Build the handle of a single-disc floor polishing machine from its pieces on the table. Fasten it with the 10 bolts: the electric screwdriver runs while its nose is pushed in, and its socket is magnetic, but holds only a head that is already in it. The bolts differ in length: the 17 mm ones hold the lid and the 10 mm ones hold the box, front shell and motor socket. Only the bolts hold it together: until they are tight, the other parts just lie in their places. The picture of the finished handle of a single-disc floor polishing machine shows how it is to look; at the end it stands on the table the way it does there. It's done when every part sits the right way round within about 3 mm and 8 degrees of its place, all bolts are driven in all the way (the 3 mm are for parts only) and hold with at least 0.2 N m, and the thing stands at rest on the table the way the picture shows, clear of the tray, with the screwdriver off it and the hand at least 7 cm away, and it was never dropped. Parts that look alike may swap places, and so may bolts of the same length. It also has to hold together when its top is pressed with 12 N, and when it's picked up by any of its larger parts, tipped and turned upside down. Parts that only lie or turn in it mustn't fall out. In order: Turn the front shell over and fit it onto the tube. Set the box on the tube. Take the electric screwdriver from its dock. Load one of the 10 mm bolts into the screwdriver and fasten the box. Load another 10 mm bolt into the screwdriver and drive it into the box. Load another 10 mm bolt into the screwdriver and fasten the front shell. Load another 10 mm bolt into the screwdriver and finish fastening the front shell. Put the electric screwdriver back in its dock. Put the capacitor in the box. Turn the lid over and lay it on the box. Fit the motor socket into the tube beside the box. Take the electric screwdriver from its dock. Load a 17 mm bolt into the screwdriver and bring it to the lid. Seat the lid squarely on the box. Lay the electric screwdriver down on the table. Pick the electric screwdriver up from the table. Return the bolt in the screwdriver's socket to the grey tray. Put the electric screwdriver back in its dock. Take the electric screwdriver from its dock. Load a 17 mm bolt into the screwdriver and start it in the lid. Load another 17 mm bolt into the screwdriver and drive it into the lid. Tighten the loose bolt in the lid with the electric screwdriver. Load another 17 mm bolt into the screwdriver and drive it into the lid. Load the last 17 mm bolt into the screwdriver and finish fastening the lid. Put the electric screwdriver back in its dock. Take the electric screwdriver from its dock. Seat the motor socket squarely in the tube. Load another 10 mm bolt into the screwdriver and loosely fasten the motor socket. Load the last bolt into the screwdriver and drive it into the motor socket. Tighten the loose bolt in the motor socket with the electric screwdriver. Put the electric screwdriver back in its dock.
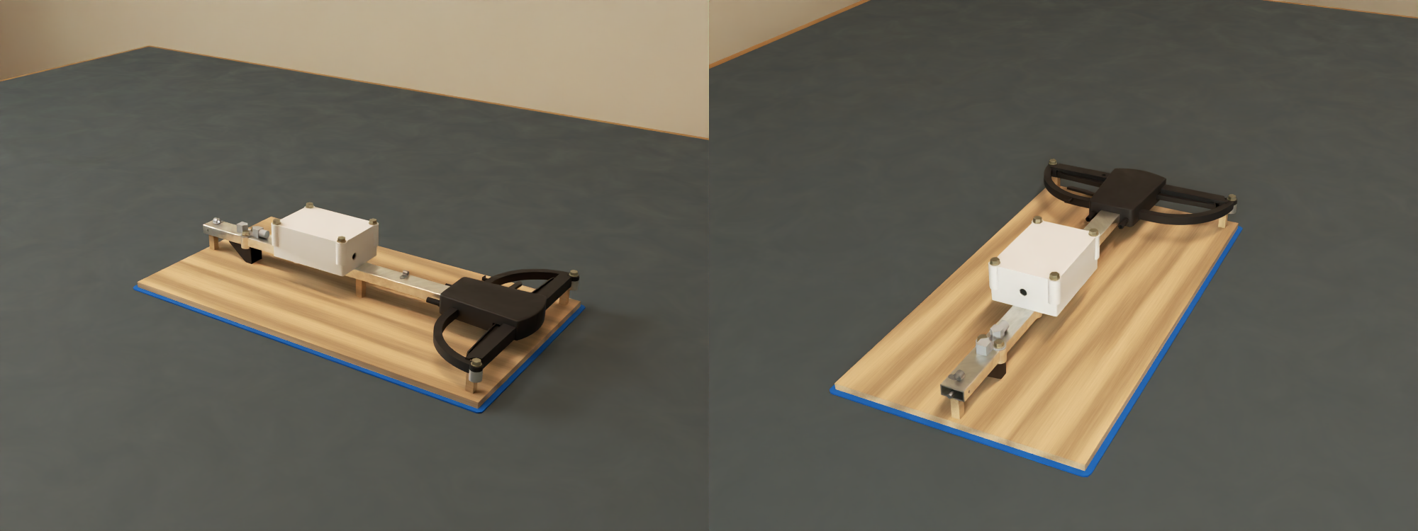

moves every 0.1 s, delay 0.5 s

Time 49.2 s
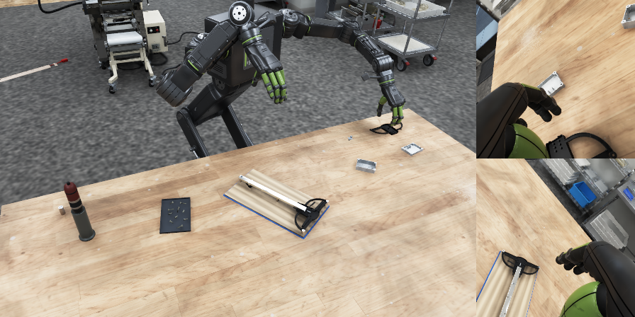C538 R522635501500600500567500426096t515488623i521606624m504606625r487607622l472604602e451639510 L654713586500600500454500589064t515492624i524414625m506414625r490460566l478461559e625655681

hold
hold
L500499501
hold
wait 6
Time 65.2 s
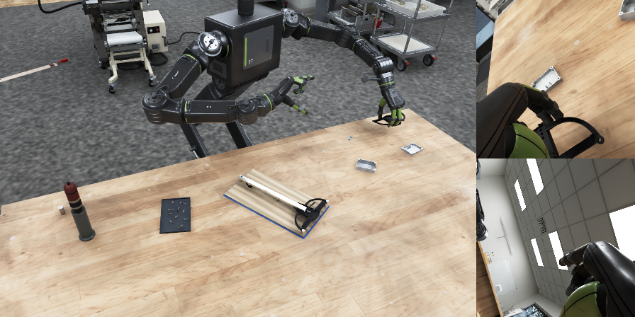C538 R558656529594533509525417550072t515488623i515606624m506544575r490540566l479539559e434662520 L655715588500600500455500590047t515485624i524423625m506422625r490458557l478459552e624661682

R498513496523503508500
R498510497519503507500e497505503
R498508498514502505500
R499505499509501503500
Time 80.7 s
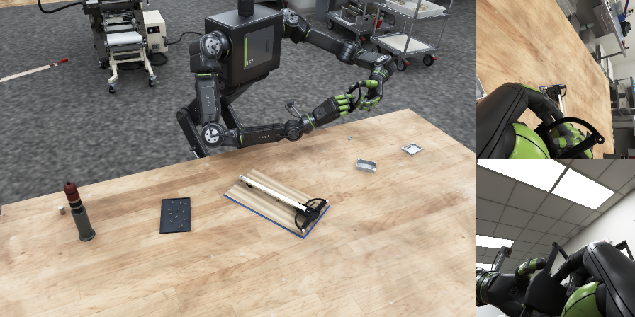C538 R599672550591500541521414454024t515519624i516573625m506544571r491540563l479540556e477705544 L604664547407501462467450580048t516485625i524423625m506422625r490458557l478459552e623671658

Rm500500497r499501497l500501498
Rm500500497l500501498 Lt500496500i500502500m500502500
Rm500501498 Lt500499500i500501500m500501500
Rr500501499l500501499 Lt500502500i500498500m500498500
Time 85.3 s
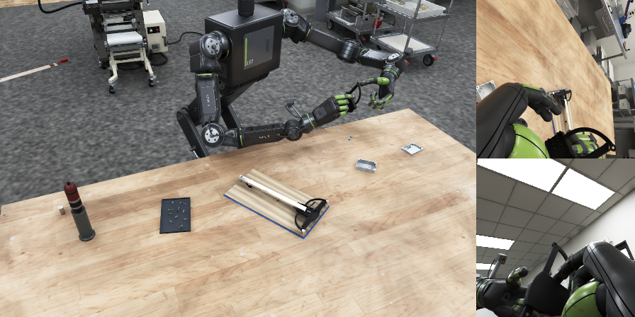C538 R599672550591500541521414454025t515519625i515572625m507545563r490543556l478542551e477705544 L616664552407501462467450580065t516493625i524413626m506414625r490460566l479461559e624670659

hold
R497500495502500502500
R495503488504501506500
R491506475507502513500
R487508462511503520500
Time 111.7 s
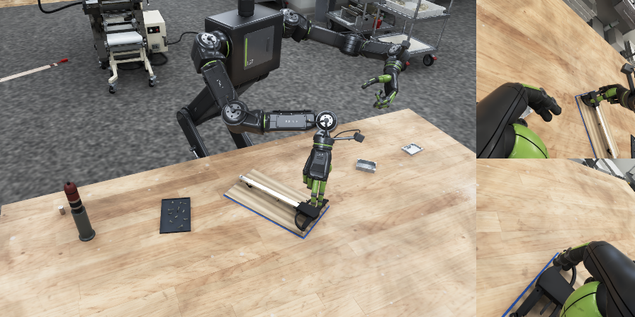C538 R572709477506600496478498402085t515500626i523599626m506601626r490540563l479539557e499671522 L623670558416543466448459575065t516493625i524413626m506414625r490460566l479461559e627660664

R536499538500469501500t500501499i500499500m500499500r499501497l500500498 L513512514510503469500
R537500538500469501500t500501500m500498500l500501498 L513513514510503470500
R537499537500469501500t500502500i500498500m500497500r500501498e519493508 L512513514510503471500
R537499537501468501500i500498500r500501498l500501499 L509511511509503477500
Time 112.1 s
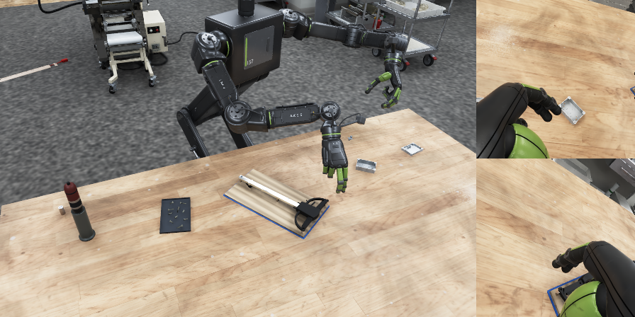C538 R588709494504600498526497403079t515504626i523596627m506600626r491540560l479540554e503672523 L632677566444580478435475572065t516493625i524413626m506414625r490460566l479461559e628653667

R536498536501469501500r500501499l500501499 L506507508506502484500
R532500532501473501500t500491499i500503499r500499507l500499506 L503503504504501491500
R525503526501478500500 L500501502502500496500
R516505517500485500500t500492499
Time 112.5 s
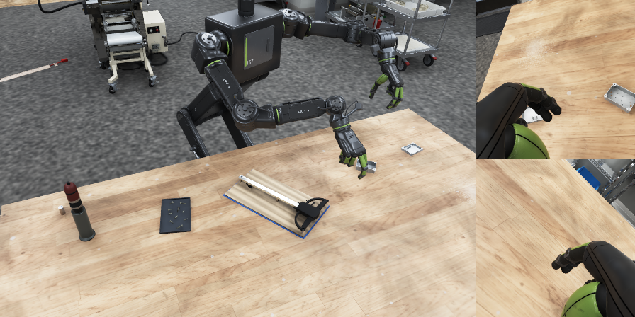C538 R602709508502600499562498422076t515505626i523595627m506598626r490541558l479540552e510670527 L639683572479597491432492573065t516493625i524413626m506414625r490460566l479461559e628651669

R507505508500492499500r500500502
R501504503r500500502l500500502
R499502501r500500502
R499499500500500500500l500499502
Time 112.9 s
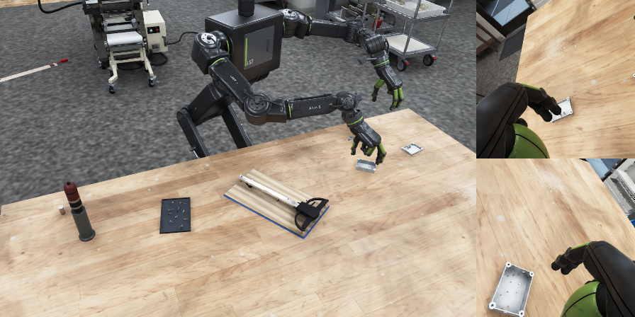C538 R618710524500600500591500458081t515500625i523596626m506596626r490540562l479540556e519668533 L642687575500600500433500574065t516493625i524413626m506414625r490460566l479461559e628651669

Rr500500501
hold
R498499500
hold
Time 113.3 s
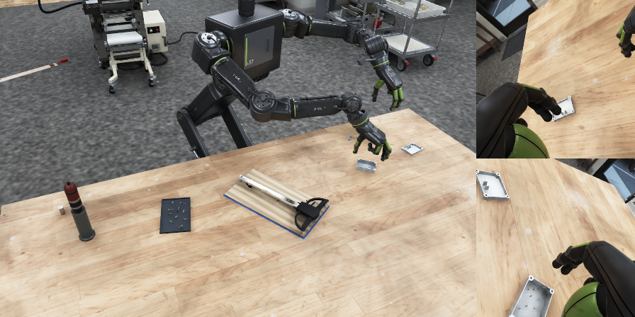C538 R620712527500600500594500465084t515497625i523597626m506596626r490540565l478540559e521668535 L642687575500600500433500574065t516493625i524413626m506414625r490460566l479461559e628651669

hold
hold
hold
hold
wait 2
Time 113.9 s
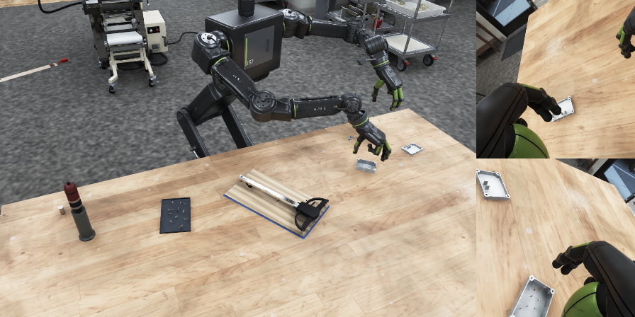C538 R620712527500600500594500465084t515497625i523597626m506596626r490540566l478539560e521668535 L642687575500600500433500574065t516493625i524413626m506414625r490460566l479461559e628651669

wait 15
R499503500
R499509500
R498517500500499500500
R499521499
R499521499500499499500
R499518500
R499513501
R499506501
R498502500
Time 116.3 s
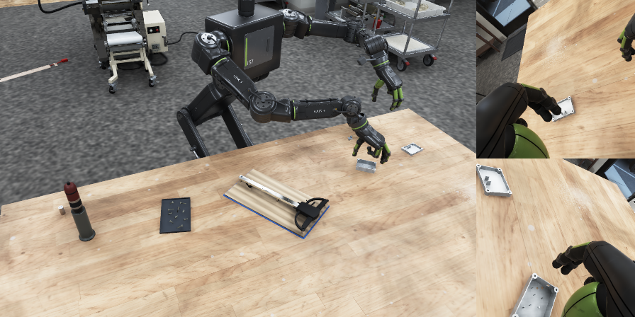C538 R620718527500600500594500466084t515497625i523597626m506596626r490540566l478539560e521671536 L642687575500600500433500574065t516493625i524413626m506414625r490460566l479461559e628651669

R498500500
Rt500502500i500498500m500497500
R499499500t500504500i500496500m500496500
Rm500495500
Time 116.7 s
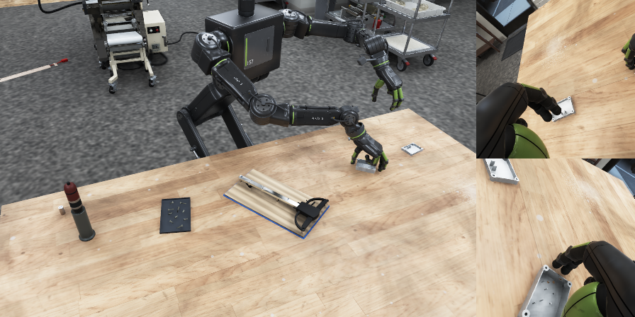C538 R621725526501600500594500466084t515497625i523597626m506596626r490540566l478539560e521673538 L642687575500600500433500574065t516493625i524413626m506414625r490460566l479461559e628651669

Rt500503500i500496500m500495500
Rt500503500i500496500m500495500
Rt500503500i500496500m500495500
Rt500503500i500496500m500495500
Rt500503500i500496500m500495500
Rt500503500i500496500m500495500
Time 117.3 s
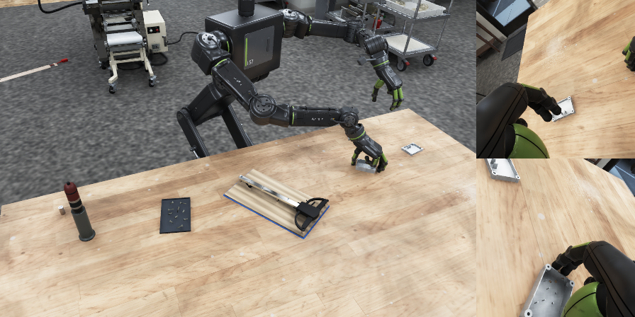C538 R621726526501600500594499466076t515501625i523593626m506592626r490540566l478539560e521673538 L642687575500600500433500574065t516493625i524413626m506414625r490460566l479461559e628651669

Rt500499500i500496500m500499500
Ri500496500
Rt500504500i500499500m500498500
Rt501513500i500498500m500494499r500500498l501501498
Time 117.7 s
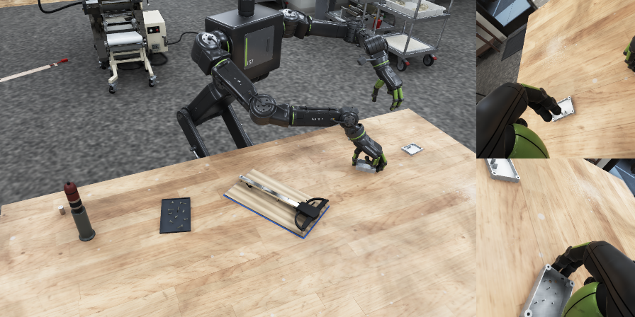C538 R621726526501600500594499466067t515505625i523587626m506586626r490540566l478539560e521673538 L642687575500600500433500574065t516493625i524413626m506414625r490460566l479461559e628651669

R498496500t501519499i500495499m500491498r500500497
R498492500i500493499l501500497
R499483500t500518499i500491500m500490499r500500497l500500497
R499476501r500500497e502487494
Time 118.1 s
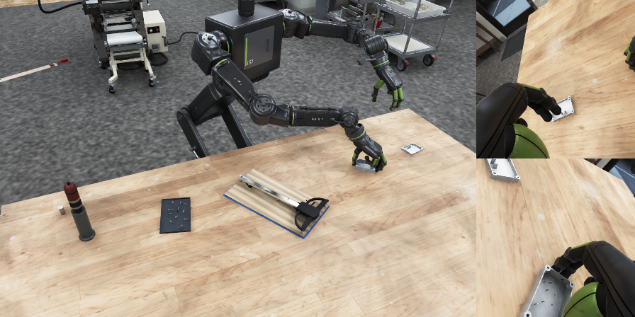C538 R621726526501600500594499466066t515503625i523584626m506585626r490540566l478539560e521673538 L642687575500600500433500574065t516493625i524413626m506414625r490460566l479461559e628651669

R499474501i499491500r500500497l500500498
R499479500r500500497l501501498
R499488500t501518499m500490498l501501498
Rr500501497l500501498
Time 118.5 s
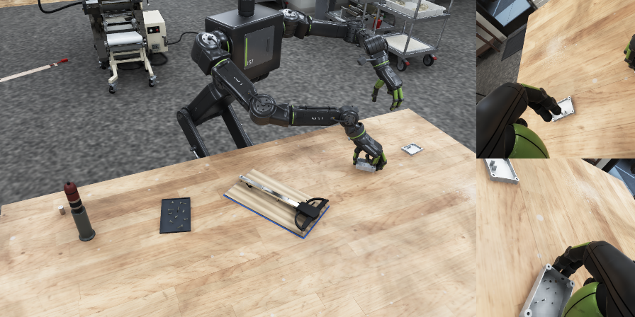C538 R621723526500600500594500466063t516507625i524585625m506584625r490540563l479539556e521672537 L642687575500600500433500574065t516493625i524413626m506414625r490460566l479461559e628651669

Rl500500498
Rl500501498
Rr499501499l500501499
hold
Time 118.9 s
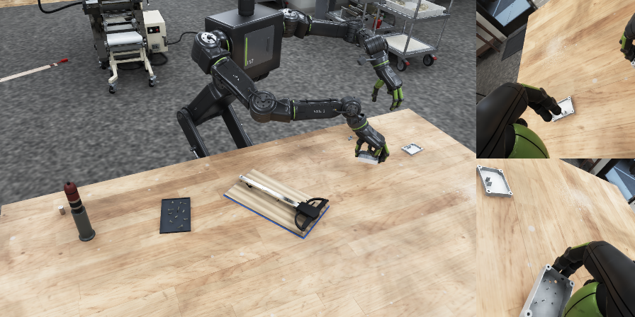C538 R621714526501600500594499466063t515506625i524584626m506584626r490540559l479540554e521668535 L642687575500600500433500574065t516493625i524413626m506414625r490460566l479461559e628651669

Rr499501499
Rr500501499
hold
hold
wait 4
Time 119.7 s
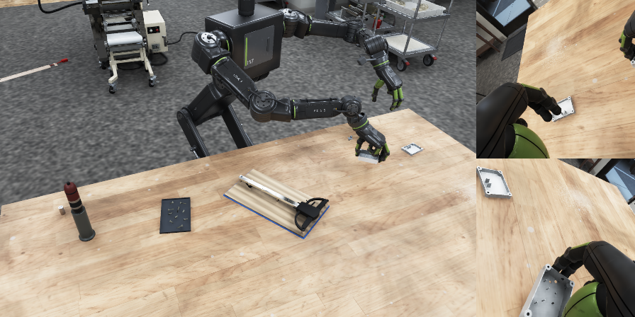C538 R621714526501600500594500466063t515506625i523584626m506584625r490542556l478542551e521668535 L642687575500600500433500574065t516493625i524413626m506414625r490460566l479461559e628651669

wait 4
R496498499
R490498496500501500500
R480498492500502500500
R467497487500503500500
R458496483500503500500
R453497481500504501500
R452497481501504501500
R451497480501504501500e456502481
R451496479500504500500
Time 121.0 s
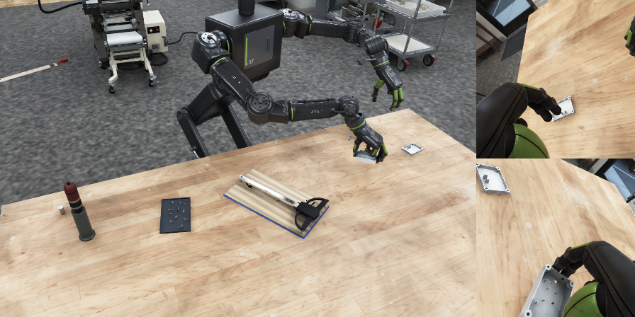C538 R613714523501600500593499464063t515506625i523584626m507584625r490542556l478542551e513671530 L642687575500600500433500574065t516493625i524413626m506414625r490460566l479461559e628651669

R450497479500504501500
R450497478500504501500
R452497478500504501500
R452495478500505500500
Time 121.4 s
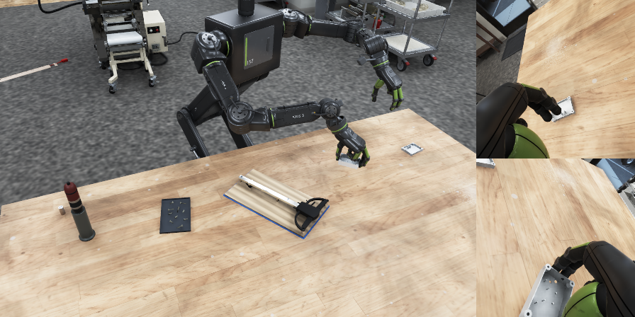C538 R596713516500600500591500459063t515506625i523584626m507584625r490542556l478542551e495673521 L642687575500600500433500574065t516493625i524413626m506414625r490460566l479461559e628651669

R452495480500505501500
R452494480500504501500e456487497
R452495480500504501500
R452496480500504500500
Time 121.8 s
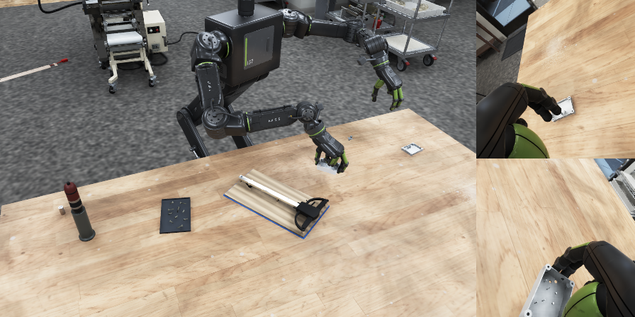C538 R575712506500600499588500453063t515506625i523584626m507584625r490542556l478542551e475673516 L642687575500600500433500574065t516493625i524413626m506414625r490460566l479461559e628651669

R453496480500504500500
R455497481500504500500
R459500482500504501500
R466504485500503501500
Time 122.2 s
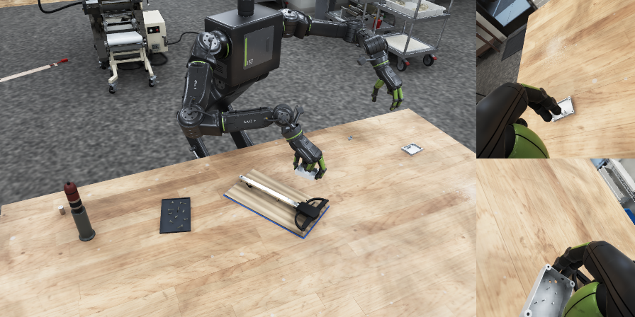C538 R552710496499600499585500447063t515506625i523584626m507584625r490542556l478542551e455668515 L642687575500600500433500574065t516493625i524413626m506414625r490460566l479461559e628651669

R478509491t501518499
R489512497500501500500
R496510499
R499506500
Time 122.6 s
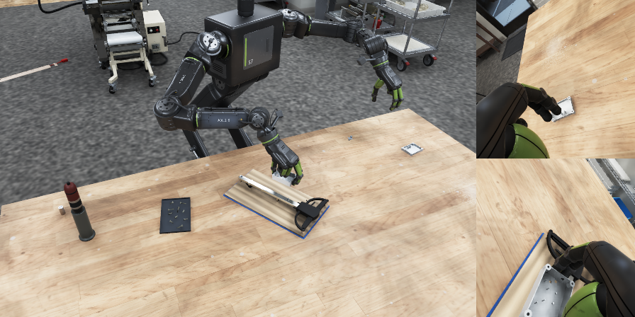C538 R533709488499600499581500442063t515506625i523584626m507584625r490542556l478542551e439663518 L642686575500600500433500574065t516493625i524413626m506414625r490460566l479461559e628651669

hold
hold
hold
hold
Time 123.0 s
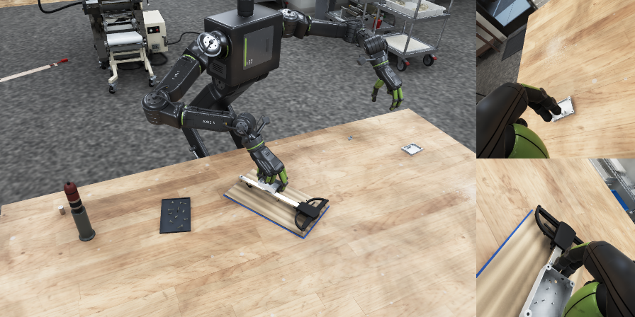C538 R527714485499600499580500440063t516506625i523584626m507584625r490542556l478542551e434661520 L642686575500600500433500574065t516493625i524413626m506414625r490460566l479461559e628651669

L500499501
hold
R499499501
hold
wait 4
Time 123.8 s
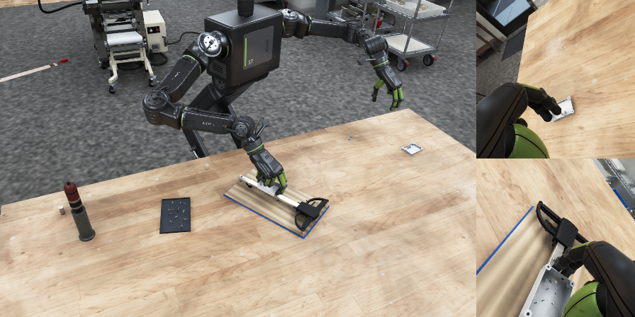C538 R527715485499600499580500440063t516506625i523584626m507584625r490542556l478542551e434662520 L642686575500600500433500574065t516493625i524413626m506414625r490460566l479461559e628651669

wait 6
R500500502
R499503503
R499505503
R499505502
R500504502
R500503501
R500503501
R500503500
R499503500
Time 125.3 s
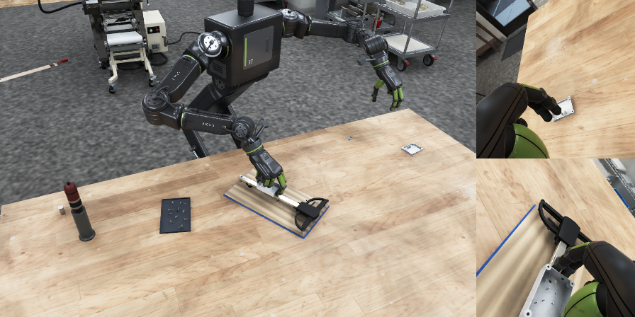C538 R526717485499600499580500440063t516506625i523584626m507584625r490542556l478542551e434662520 L642686575500600500433500574065t516493625i524413626m506414625r490460566l479461559e628651669

R499503499m499491499
R500503500
R500502502
R498501503
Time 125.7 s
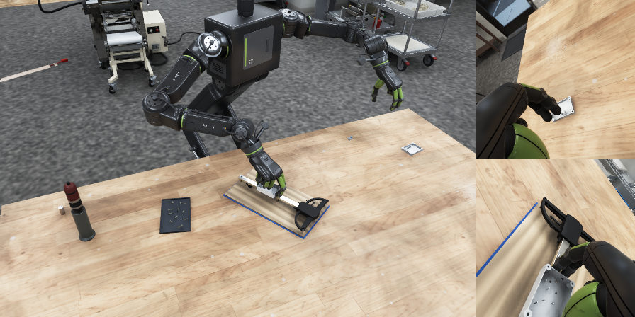C538 R527718486499600499580500440063t516506625i523584625m507584625r490542556l478542551e434663520 L642686575500600500433500574065t516493625i524413626m506414625r490460566l479461559e628651669

R497501503
R496501503
R496501501t500518499
R497502500
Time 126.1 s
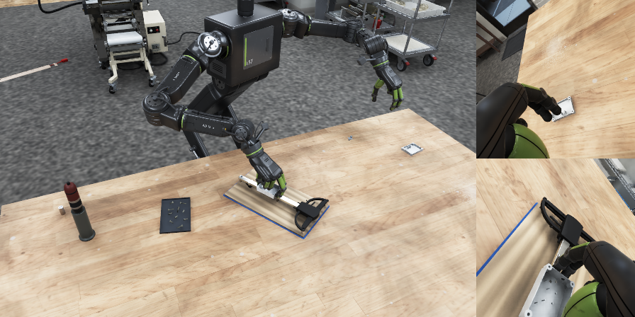C538 R527718485499600499580500441063t516506625i523583625m506583625r490542556l478542551e434663520 L642687575500600500433500574065t516493625i524413626m506414625r490460566l479461559e628651669

R499502500
hold
hold
R498502501
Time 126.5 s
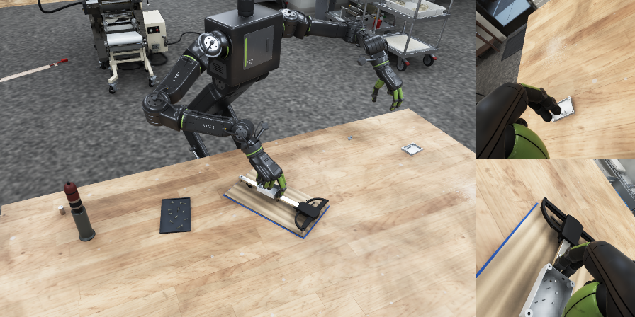C538 R527718486499600498580500441063t516507625i523585625m506585625r490542556l478542551e434663520 L642687575500600500433500574065t516493625i524413626m506414625r490460566l479461559e628651669

hold
hold
hold
hold
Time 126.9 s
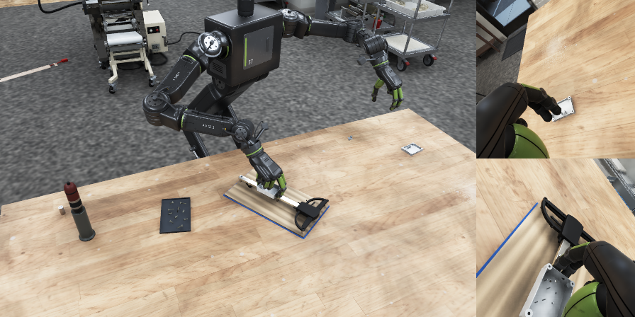C538 R527718486499600499580500441063t516507625i523585625m506584625r490542556l478542551e434663520 L642686575500600500433500574065t516493625i524413626m506414625r490460566l479461559e628651669

Rt500513500i500493500m500492499
Rt500504500i500498500m500497500
Rt500499500i500501500m500501500
Rt500497500i500503500m500503500
Rt500496500i500504500m500504500
Rt500497500
Ri500503500m500503500
Rt500501500i500503500
Rt500495500i500509500m500510501r500499502l500499502
Rt500494500i500512500m500512501r500499504
Ri500512499m500512500l500498505
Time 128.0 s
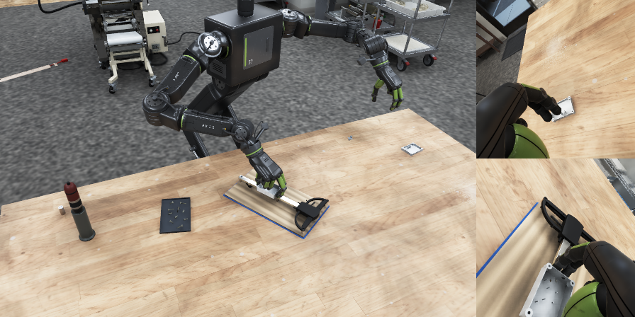C538 R527718486499600498580500441070t516503625i523587625m506587625r490542556l478542551e434663520 L642686575500600500433500574065t516493625i524413626m506414625r490460566l479461559e628651669

Rt499499500i500502500m500512500r500499506l500499503
R500501501i500498500m500510500
R500498501i500497500r500499505l500500502
R500493501t500503500i500499500m500500501l501499503
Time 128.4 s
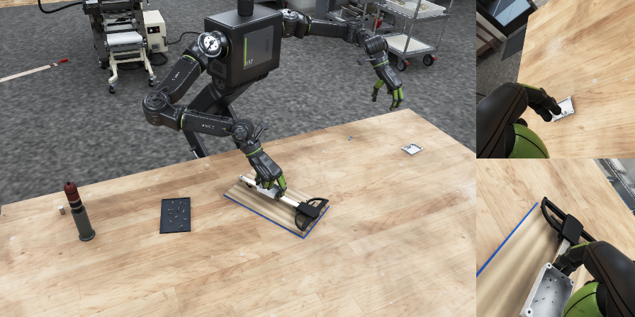C538 R526718486499600498580500441082t516497625i524598626m506592625r490541559l478541553e434663520 L642686575500600500433500574065t516493625i524413626m506414625r490460566l479461559e628651669

R499483501t500507501i500498501m500492500r500500499l501500501
R498475502t500512501i500495501m500488499r500500497l501501498
R499476502t500511501m500492499l501500497
R500481501t500493499i500501499m500503500r500500502l500500502
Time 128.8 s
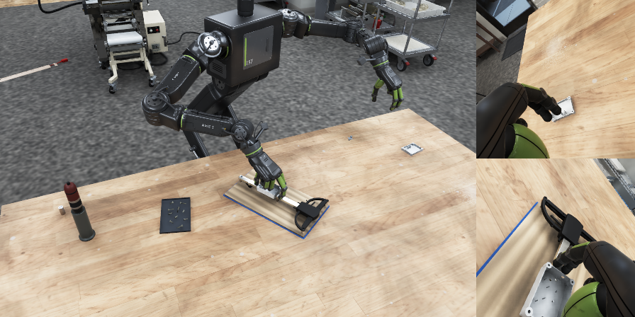C538 R526718486499600498580500440087t515497625i523597625m506601625r490540564l478540556e434663520 L642687575500600500433500574065t516493625i524413626m506414625r490460566l479461559e628651669

R500489500r500500502l500499504
Rr500500502l500500503
Rr500500501
Ri500501500
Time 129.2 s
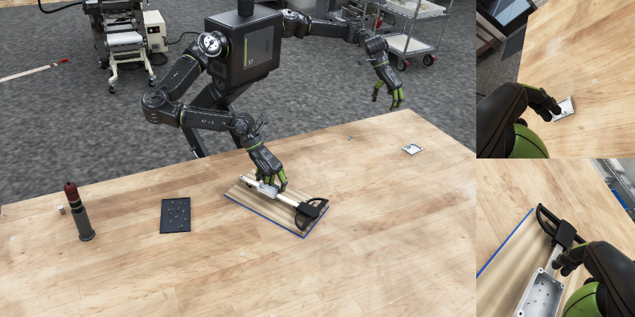C538 R526710486499600499580500440068t515508626i523593626m506590625r490540563l479540556e433660520 L642686575500600500433500574065t516493625i524413626m506414625r490460566l479461559e628651669

hold
hold
hold
hold
hold
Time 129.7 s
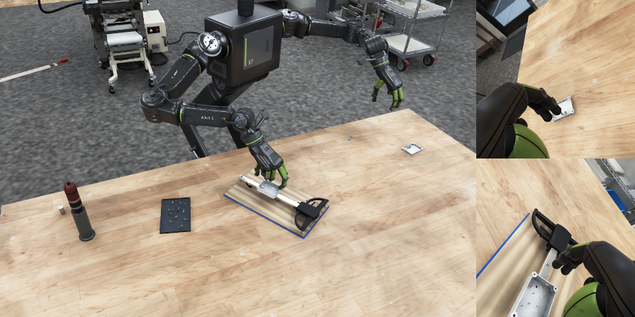C538 R526708486499600499580500440084t515497624i524597625m506596625r490540566l479539559e433659520 L642686575500600500433500574065t516493625i524413626m506414625r490460566l479461559e628651669

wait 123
B500499497
B500498490
B500496480
B500494470
B501491461
B501490453
R499499500 B501488445
B500487438
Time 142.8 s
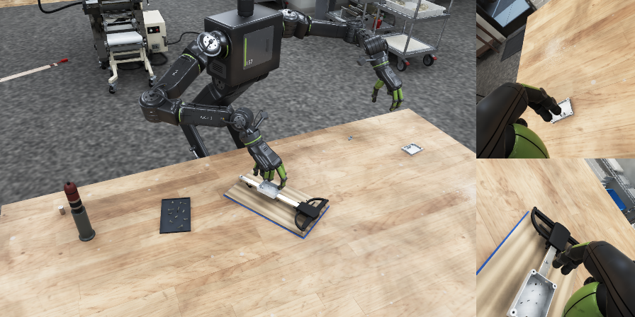C538 R523708485499600499579500439084t515497624i524597625m506596625r490540566l479539559e429659521 L641687572500600500434500575065t516493625i524413626m506414625r490460566l479461559e629651665

B500485432
B500484427
B500483423
B500483420
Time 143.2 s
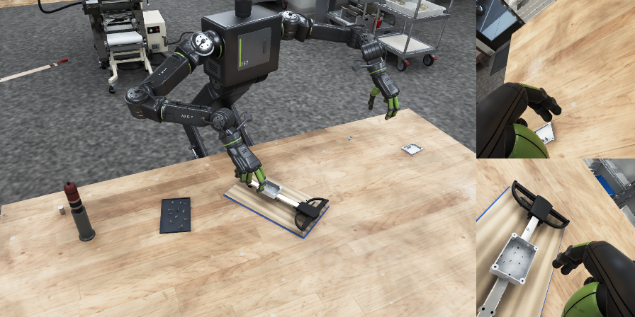C538 R498708480498600499569501428084t515497624i524597625m506596625r490540566l479539559e412659529 L627687549500600500446500584065t516493625i524413626m506414625r490460566l479461559e629651645

B500483418
B500483418
B500482418
B500482420
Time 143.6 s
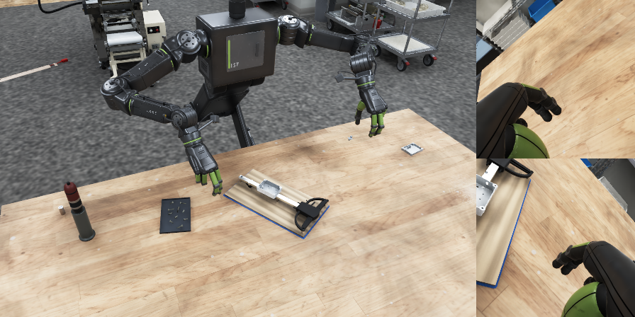C538 R466708480498600499555500416084t515497624i524597625m506596625r490540566l479539559e387659547 L605687524500600500462500593065t516493625i524413626m506414625r490460566l479461559e624651613

B501483423
B501485427
B500486432
B500487438
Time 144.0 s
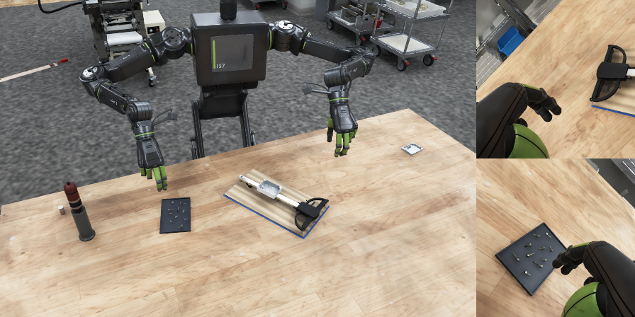C538 R425708489498600500533500406084t515497624i524597625m506596625r490540566l479539559e364659573 L570687498500600500486500599065t516493625i524413626m506414625r490460566l479461559e610651579

B500488445
B500490452
B500491461
B501493470
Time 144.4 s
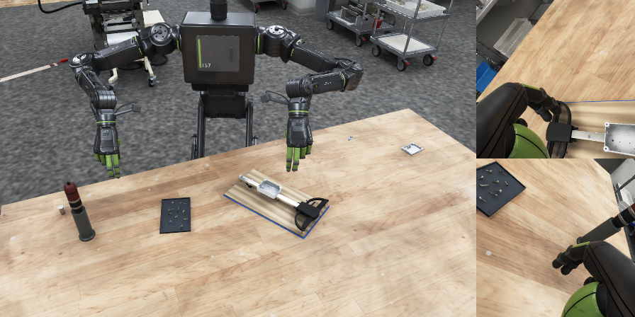C538 R385708508498600500508500400084t515497624i524597625m506596625r490540566l479539559e349659600 L529687480500600500511500599065t516493625i524413626m506414625r490460566l479461559e591651553

B501496479
B500498489
B503496497
B511489500
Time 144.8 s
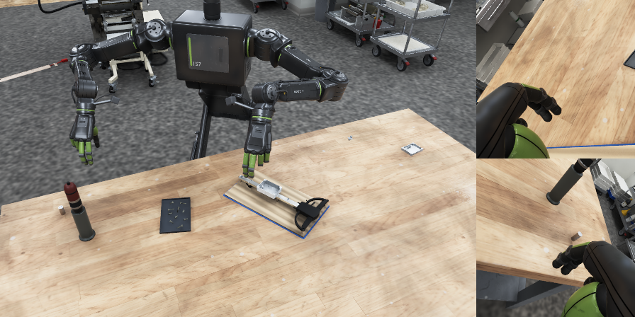C538 R367708522498600500495500400084t515497624i524597625m506596625r490540566l479539559e343659620 L505686475500600500524500597065t516493625i524413626m506414625r490460566l479461559e575651538

B523478501
B532468501
B537463500
B536463500
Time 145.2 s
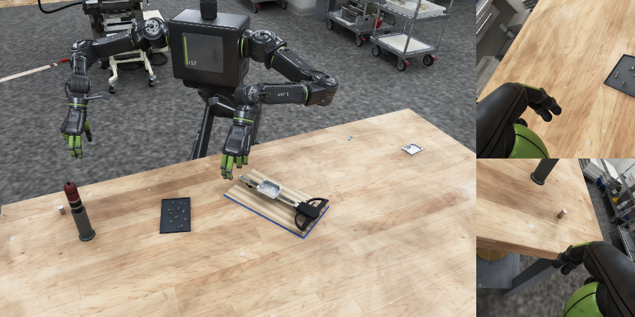C538 R360708528498600501490500401084t515497624i524597625m506596625r490540566l479539559e341659625 L495687474500600500529500596065t516493625i524413626m506414625r490460566l479461559e569651534

B531469500
B521479500
B509492500
hold
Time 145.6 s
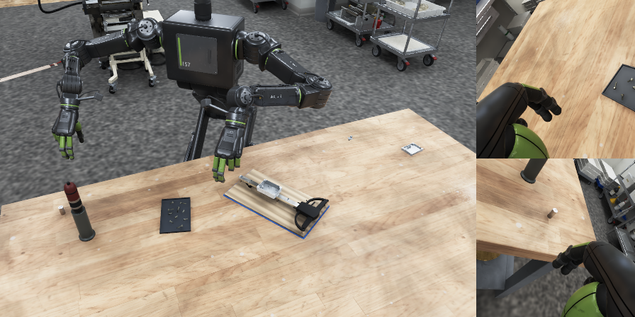C538 R345708520498600501490500401084t515497624i524597625m506596625r490540566l479539559e326659617 L480687466500600500529500596065t516493625i524413626m506414625r490460566l479461559e554651525

hold
hold
hold
hold
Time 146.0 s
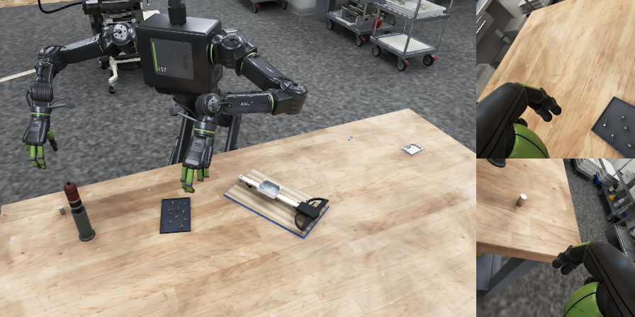C538 R332708513499600501490501401084t515497624i524597625m506596625r490540566l479539559e314659611 L467687459500600500529500596065t516493625i524413626m506414625r490460566l479461559e543651520

hold
hold
hold
hold
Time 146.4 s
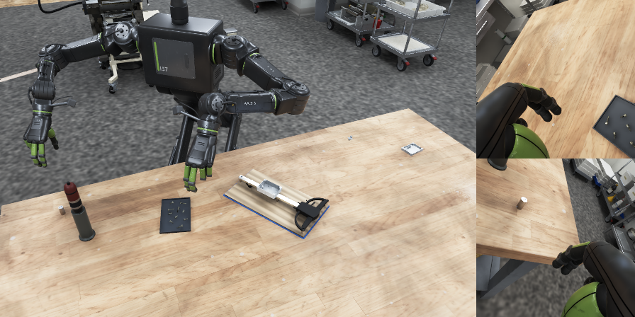C538 R334707514498600500490500401084t515497624i524597625m506596625r490540566l479539559e315659611 L470686460500600500529500596065t516493625i524413626m506414625r490460566l479461559e543651520

hold
Lt506496501i500494499m500498500
Lt528482499i503476495m500486501r500502509l500501503
Lt549456487i506461487m500460496r498487539l498497523
